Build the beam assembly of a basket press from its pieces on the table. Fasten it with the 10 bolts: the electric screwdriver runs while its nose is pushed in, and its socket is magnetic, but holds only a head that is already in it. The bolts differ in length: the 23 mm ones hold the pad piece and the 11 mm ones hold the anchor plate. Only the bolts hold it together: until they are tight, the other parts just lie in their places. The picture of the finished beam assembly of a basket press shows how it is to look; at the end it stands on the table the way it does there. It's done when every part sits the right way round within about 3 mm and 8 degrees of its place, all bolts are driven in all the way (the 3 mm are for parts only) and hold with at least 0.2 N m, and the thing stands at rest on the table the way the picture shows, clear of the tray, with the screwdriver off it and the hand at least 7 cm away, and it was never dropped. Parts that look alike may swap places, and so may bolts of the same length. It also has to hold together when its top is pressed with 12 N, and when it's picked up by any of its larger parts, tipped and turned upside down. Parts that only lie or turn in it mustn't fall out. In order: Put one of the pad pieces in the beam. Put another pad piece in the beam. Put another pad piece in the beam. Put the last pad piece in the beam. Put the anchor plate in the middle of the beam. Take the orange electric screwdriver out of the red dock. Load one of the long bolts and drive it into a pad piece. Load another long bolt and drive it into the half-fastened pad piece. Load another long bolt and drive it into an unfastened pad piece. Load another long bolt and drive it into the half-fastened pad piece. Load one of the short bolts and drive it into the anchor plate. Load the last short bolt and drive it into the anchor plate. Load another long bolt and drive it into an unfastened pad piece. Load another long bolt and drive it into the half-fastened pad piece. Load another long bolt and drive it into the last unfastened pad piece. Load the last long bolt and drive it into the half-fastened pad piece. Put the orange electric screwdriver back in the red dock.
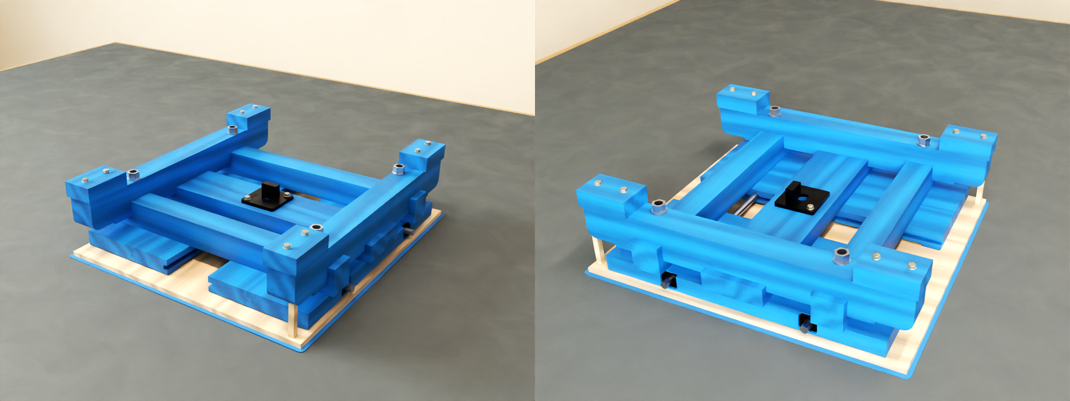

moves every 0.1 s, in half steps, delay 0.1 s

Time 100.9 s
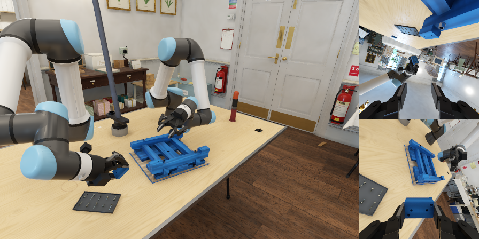C523 R457618414544551574564425514050 L488609465457517412587532464049

R560480579525486474500
R561480582525486474500
R560480585525484474500
R557482584525484474500
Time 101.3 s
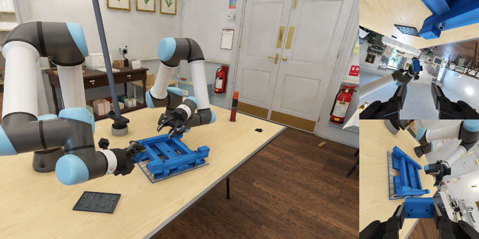C523 R470613431542529586548413506050 L488609465457517411587532464049

R555486584526486476500
R550490580522488479500
R539496567517490483500
R527500552511494490500
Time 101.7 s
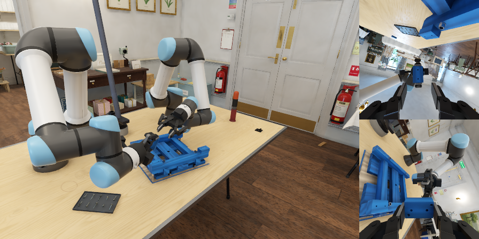C523 R480611448536510593535406497050 L488609465457518412587532464049

R516500533506496494500
R508500516
R504502505
hold
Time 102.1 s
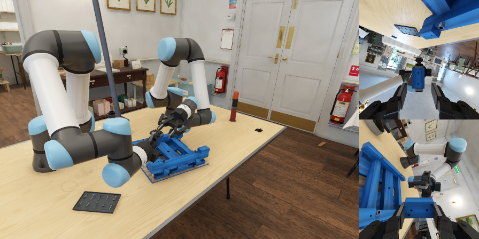C523 R483611453535507593532405495050 L488609465457517411587532464049

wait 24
L499500498
L495500491
L490502484
L485504476500498500500
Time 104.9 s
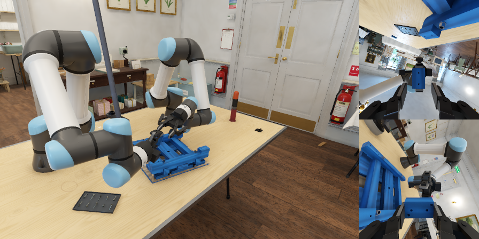C523 R483611453535506593532405495050 L488609464457517412587532464049

L484506472
L486506471
L489506476
L492504484
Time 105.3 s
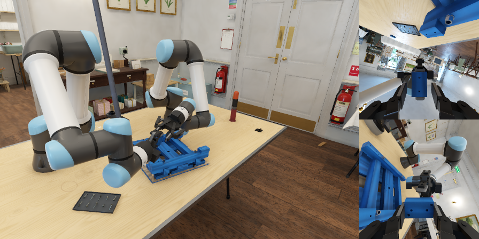C523 R483611453535507594532405495050 L485610457457518411588532464049

L497502491
L499500496
hold
L500500500497500499475
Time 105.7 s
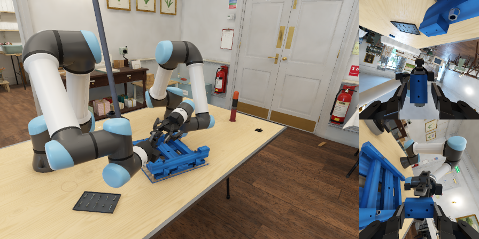C523 R483611453535506593532405495050 L484611456457517411588532464049

L500500500
L500500500500500500500
hold
hold
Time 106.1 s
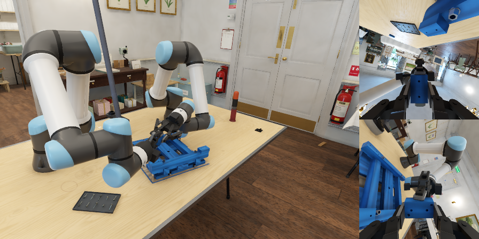C523 R483611453535506593532405494050 L484611456457517411588531464031

L500500500
hold
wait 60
R501500502500500500515
hold
